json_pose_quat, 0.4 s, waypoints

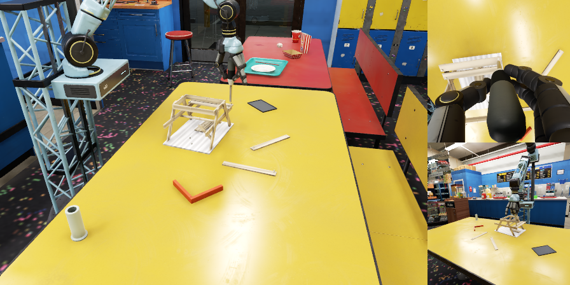R 691 122 255, 2 1 -100, 91 -42 2, 24, tips 0 -22 175, 30 18 177, 0 26 178, -30 95 177. Base. Camera 826 -1326 729, -12 86 -49, 99 14 -1
{"arm": {"position": [0.691, 0.122, 0.255], "rotation": [0.003, 0.843, 0.537, 0.013], "gripper": 0.024, "thumb": [0.000, -0.022, 0.175], "index": [0.030, 0.018, 0.177], "middle": [0.000, 0.026, 0.178], "ring": [-0.030, 0.095, 0.177]}, "base": [0.000, 0.000, 0.000]}

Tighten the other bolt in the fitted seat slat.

{"arm": {"position": [0.691, 0.125, 0.255], "rotation": [0.003, 0.844, 0.536, 0.015], "gripper": 0.009, "thumb": [0.000, 0.002, 0.164], "index": [0.030, -0.001, 0.170], "middle": [0.000, 0.004, 0.170], "ring": [-0.030, 0.094, 0.177]}}
